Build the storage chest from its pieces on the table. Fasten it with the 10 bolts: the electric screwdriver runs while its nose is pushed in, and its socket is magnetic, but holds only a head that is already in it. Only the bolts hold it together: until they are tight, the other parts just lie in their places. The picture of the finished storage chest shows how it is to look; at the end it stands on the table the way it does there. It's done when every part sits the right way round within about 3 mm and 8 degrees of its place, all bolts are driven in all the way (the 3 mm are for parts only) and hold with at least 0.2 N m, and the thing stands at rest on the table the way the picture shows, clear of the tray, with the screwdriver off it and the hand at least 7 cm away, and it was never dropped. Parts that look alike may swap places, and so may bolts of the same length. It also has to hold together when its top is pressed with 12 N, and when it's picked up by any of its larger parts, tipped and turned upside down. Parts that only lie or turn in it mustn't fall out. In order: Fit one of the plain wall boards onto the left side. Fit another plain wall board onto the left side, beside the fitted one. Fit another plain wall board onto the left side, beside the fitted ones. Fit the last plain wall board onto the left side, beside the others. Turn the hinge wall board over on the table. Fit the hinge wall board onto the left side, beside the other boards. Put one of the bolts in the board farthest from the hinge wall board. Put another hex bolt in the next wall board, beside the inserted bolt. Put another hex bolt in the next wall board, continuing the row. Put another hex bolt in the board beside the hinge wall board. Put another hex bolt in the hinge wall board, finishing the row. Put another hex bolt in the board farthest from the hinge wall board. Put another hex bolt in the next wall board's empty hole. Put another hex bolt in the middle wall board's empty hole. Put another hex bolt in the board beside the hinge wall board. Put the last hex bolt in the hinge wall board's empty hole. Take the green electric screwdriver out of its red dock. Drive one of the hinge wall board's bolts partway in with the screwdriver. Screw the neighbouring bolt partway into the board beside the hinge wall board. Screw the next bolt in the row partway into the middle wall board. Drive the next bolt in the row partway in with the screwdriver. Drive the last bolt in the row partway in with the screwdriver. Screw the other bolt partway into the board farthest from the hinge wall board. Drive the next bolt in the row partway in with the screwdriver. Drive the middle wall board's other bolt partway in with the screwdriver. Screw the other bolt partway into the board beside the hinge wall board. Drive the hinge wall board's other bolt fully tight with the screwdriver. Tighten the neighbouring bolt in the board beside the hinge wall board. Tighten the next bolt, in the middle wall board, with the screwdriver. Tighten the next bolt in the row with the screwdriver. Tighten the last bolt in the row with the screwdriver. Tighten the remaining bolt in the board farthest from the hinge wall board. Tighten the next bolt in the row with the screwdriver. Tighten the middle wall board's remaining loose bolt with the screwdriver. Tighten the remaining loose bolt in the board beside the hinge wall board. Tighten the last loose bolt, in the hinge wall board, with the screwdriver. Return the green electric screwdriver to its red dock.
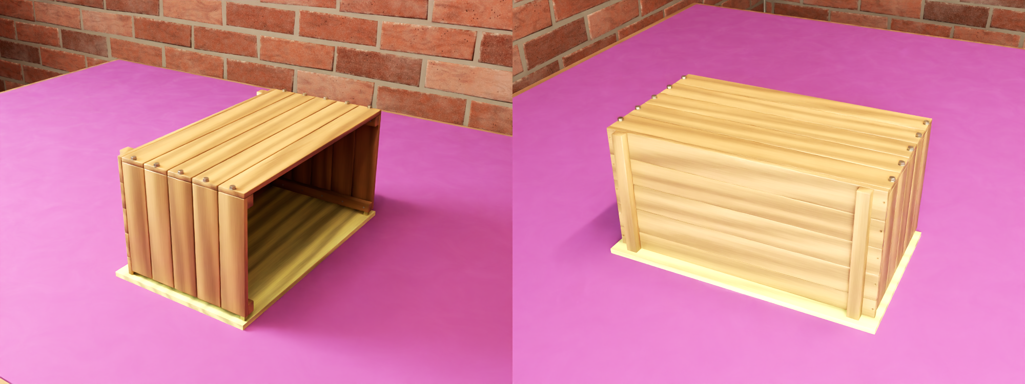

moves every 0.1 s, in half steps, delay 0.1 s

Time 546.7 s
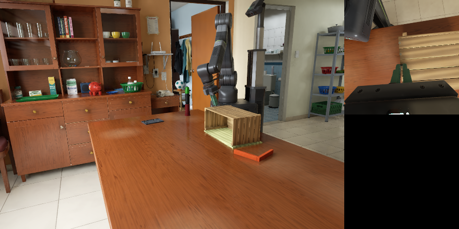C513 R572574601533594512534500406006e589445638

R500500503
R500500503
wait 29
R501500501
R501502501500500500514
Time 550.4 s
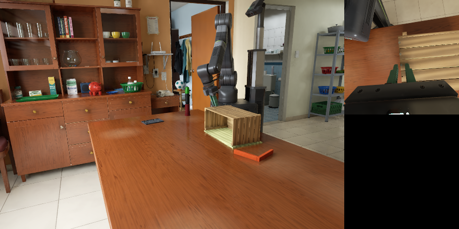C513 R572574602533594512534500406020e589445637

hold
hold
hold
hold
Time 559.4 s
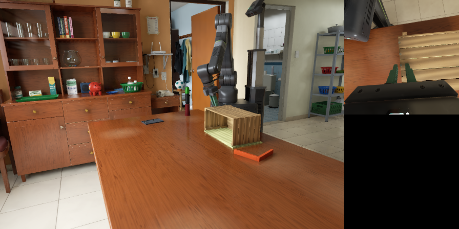C513 R572574602533594512534500406020e589445637

R499468501500502500500
R494454500501506499500
R482452496504520499500
R469460492510534499500
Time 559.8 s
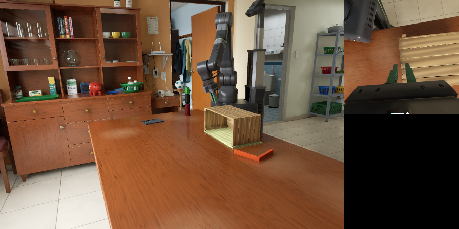C513 R571566601534593511530501405020e590442643

R458476489514546497500
R446492486517558497500
R436500487518564496500
R434502490520564494500
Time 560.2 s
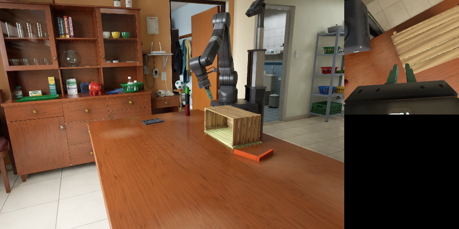C513 R560562598539592508491512401020e583444641

R432502495523564494500
R431504499523564494500
R429506503521562493500
R428508507523562491500
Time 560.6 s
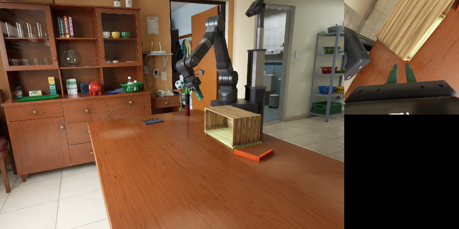C513 R545563597546589501447529420020e571450639

R426512512524562490500
R427512514524562490500
R427514520524562490500
R428516524524562487500
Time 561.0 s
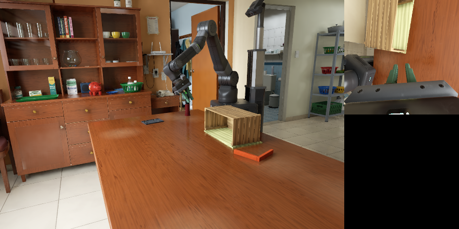C513 R526566600552585493419547466020e558457639

R428516530525560486500
R427516531527560484500
R428520536525560483500
R429524540527560482500
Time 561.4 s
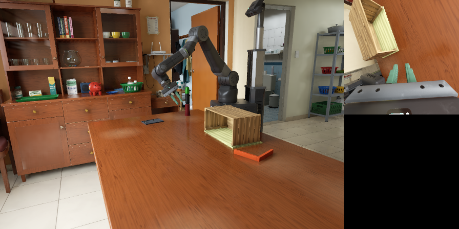C513 R511570605557581485419558509020e544465643

R431526547527558482500
R432526551527558479500
R435526557528558477500
R439526561528556477500
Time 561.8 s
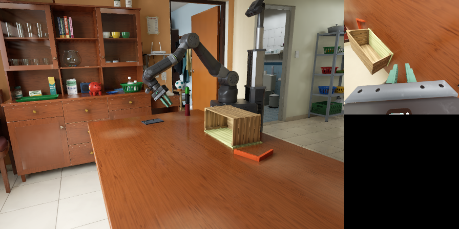C513 R494577617560575473449562559020e531476650

R442530564527556476500
R444534565527556473500
R445536569527554470500
R448536575527552470500
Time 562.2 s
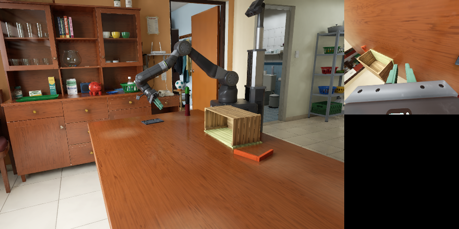C513 R482583630562570464486555583020e519487660

R454538578527552470500
R459538581527552467500
R465542584525550466500
R471544584525548466500
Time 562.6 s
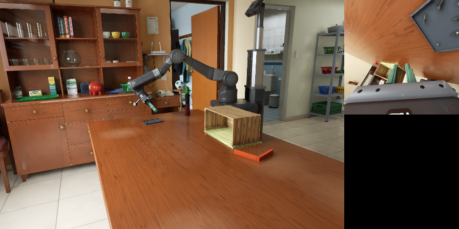C513 R472592647562563453533534588020e510501674

R478544582523544466500
R482544575520540469500
R487544561517532474500
R492540542513522482500
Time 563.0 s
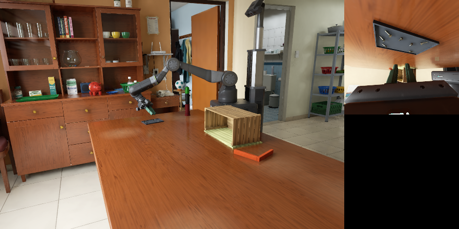C513 R467602665560556443565508576020e506514686

R497532523507512490500
R503522508
R504510501
hold
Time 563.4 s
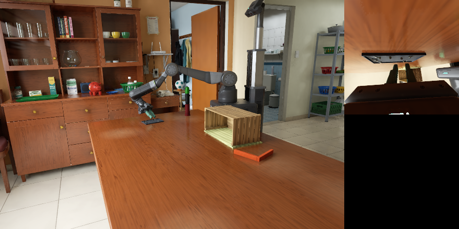C513 R466608669559555441571500570020e505519689

hold
hold
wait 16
R501500499500502500492
R503502500
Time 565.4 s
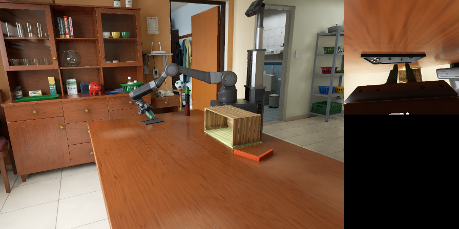C513 R466609669559555440571500570020e505519689

R501504501500504500500
R500506500500508500500
R501510499500510500500
R503512500
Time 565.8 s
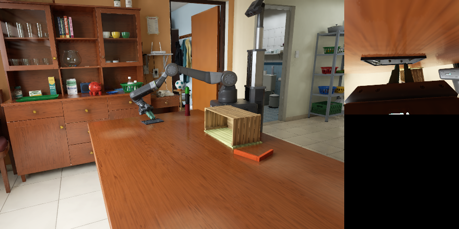C513 R466610669556555437575500566012e505519690

R503512500500504500500
R501510499
hold
hold
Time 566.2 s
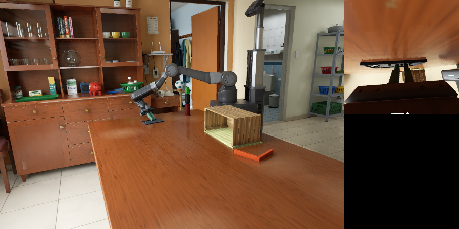C513 R466612669555554436576500565012e505520690

R501502499500500500488
hold
hold
hold
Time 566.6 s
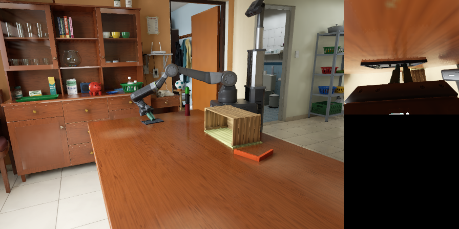C513 R466612669555554436576500565006e504521691

hold
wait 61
R504498499
R504490499501498501500
R506476489497494506500
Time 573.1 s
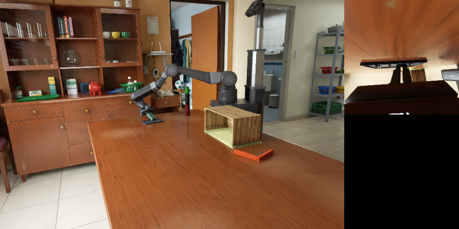C513 R466612669555555437576500565006e505519690

R507462476494486511500
R513456456489476520500
R518454439485466527500
R524458428482456533500
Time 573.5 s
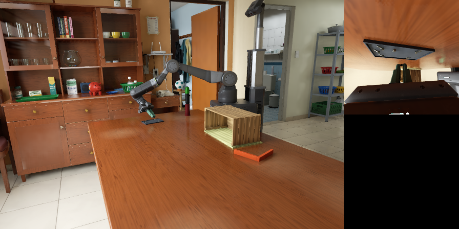C513 R468603660557558442562516577006e507509683

R531462424479452535500
R537464421475450534500
R538464422475448534500
R544462425475448531500
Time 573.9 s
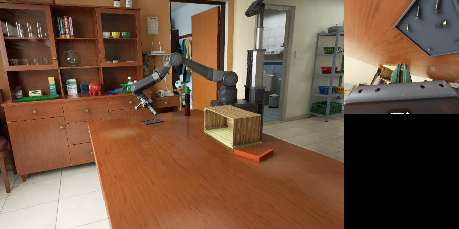C513 R476595643561564454522543588006e512498669

R548460429473448530500
R552462433473446530500
R555464439475446528500
R555464442473446527500
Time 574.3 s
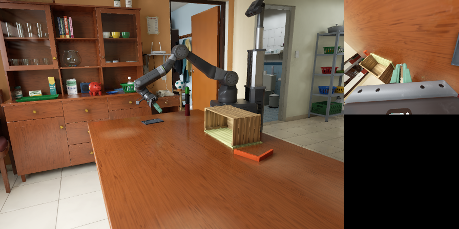C513 R487587628562570466475559577006e522485656

R556466446473444524500
R559468449472444523500
R559470452473444521500
R562470455472444520500
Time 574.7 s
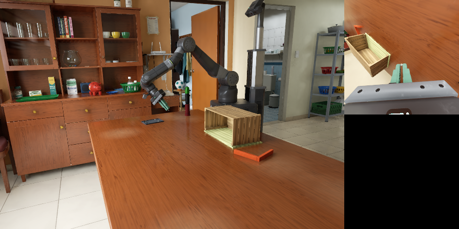C513 R499580616561576477437564544006e533475647

R564470456472442520500
R564470462473442518500
R564472464473442516500
R565472469473442516500
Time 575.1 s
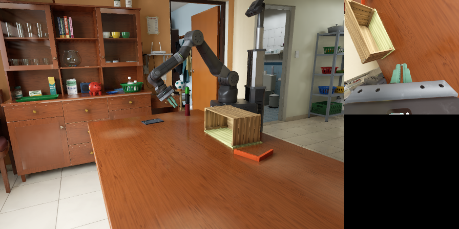C513 R513574607558580488419558497006e545466641

R565472472473442516500
R568472477473440513500
R568476483475440511500
R566476484476440510500
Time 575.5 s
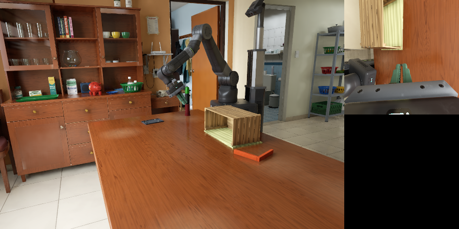C513 R528569601553585497426545450006e558458638

R565474486476440510500
R564476487475440509500
R564476493476440507500
R562478497476438507500
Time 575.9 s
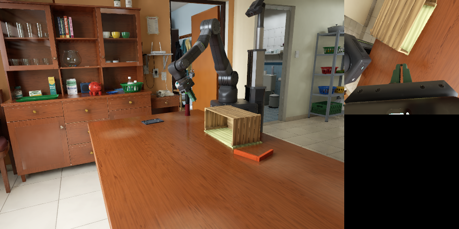C513 R542564598547588504456528415006e571451638

R562478500476438507500
R562480503477438506500
R562482505479438504500
R557490508482442504500
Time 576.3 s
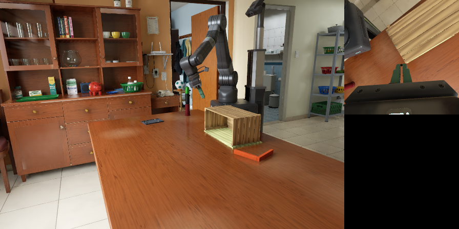C513 R557559598538592510506508401006e583444641

R550500510483448503500
R538518507487460501500
R524536507490472501500
R510544504496484501500
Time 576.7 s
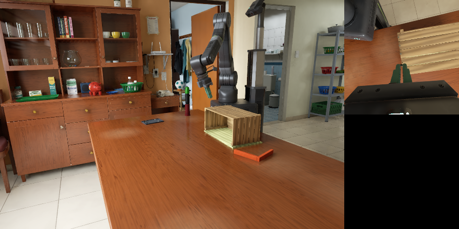C513 R564563599534593512532500405006e588443642

R501540504
R500530503
R500518503
R501506501
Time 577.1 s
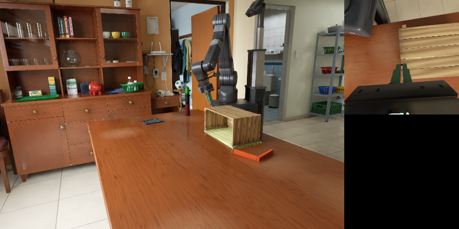C513 R564570599533593512534500406006e586445637

hold
hold
hold
hold
hold
hold
hold
R500500503
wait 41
R501500501
R500504500
R500508500
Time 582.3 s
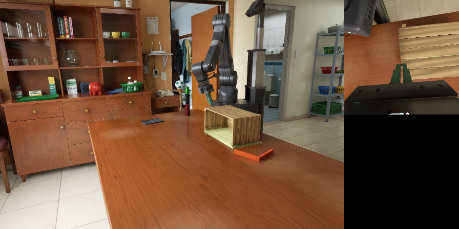C513 R564571599533594512534500406006e586446637

R500510500
R501506501
R503502503
hold
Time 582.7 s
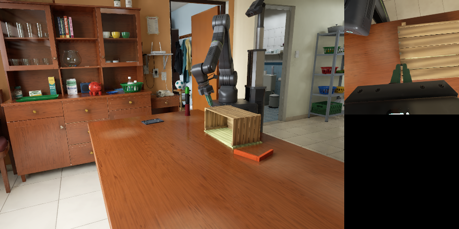C513 R564573599533594512534500406006e585446636

R500500503
hold
R499502501
hold
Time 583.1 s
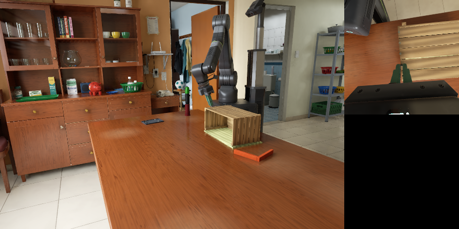C513 R564573599533594512534500406006e585447636

R501500501
R501500501
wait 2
R501502501
hold
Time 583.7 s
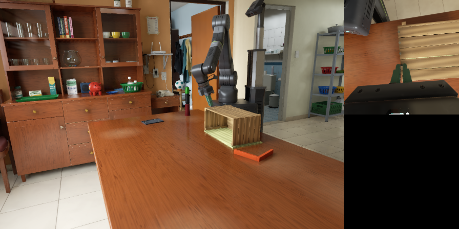C513 R564574599533594512534500406006e585447635

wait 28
R500500503
R500502503499500499514
hold
hold
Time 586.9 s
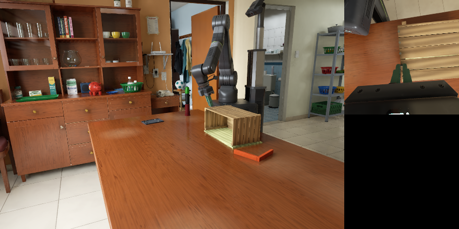C513 R564574599534593512534500406006e584447635

hold
hold
hold
hold
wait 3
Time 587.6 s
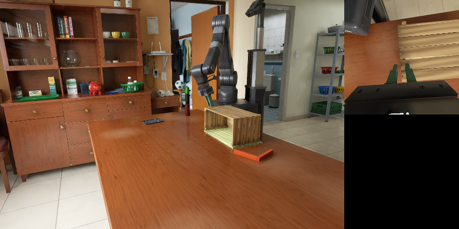C513 R564574599534593512534500406020e584447635

hold
hold
hold
hold
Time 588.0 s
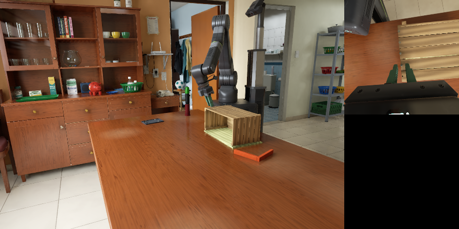C513 R564574599534593512534500406020e584447635

hold
hold
hold
hold
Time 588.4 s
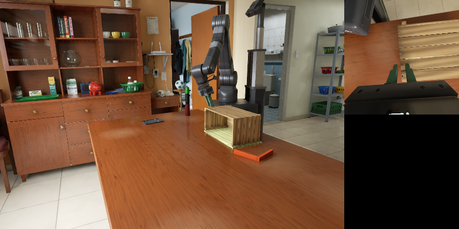C513 R564574599534593512534500406020e584447635

hold
hold
hold
hold
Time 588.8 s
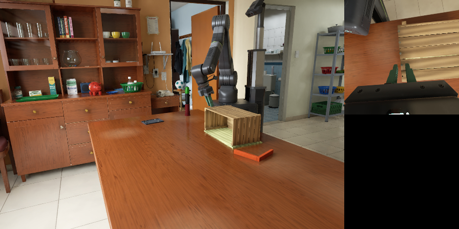C513 R564574599534593512534500406020e584447635

hold
hold
hold
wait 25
R501494501
